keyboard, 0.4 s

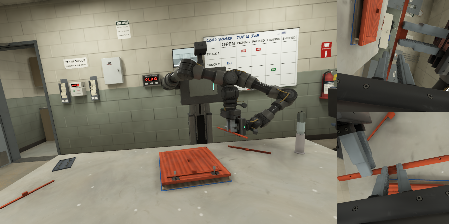R 334 280 878, 0 100 1, 34 1 -94, 17. L 334 295 929, -94 0 -33, 0 -100 0, 18. Base. Camera 428, -1 16 99, 100 9 0

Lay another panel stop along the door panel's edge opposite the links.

R> x17 L> d34 f1 w11
